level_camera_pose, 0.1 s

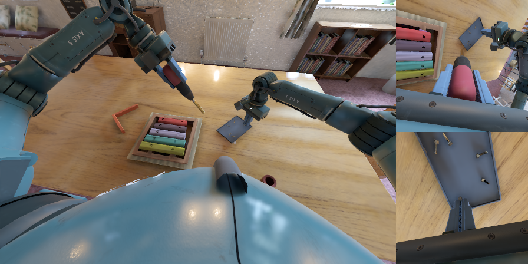R 230 470 409, 0 100 0, -56 0 83, 2. L -66 240 386, 57 82 -10, 80 -58 -14, 35. Base. Camera 493, 0 80 60, 100 0 0
R557617352500600500444500583002 L484560346557582490580442486035 B500500500

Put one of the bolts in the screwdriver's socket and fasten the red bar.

R556611351497600501447498585000 L484560346557582490580442486000
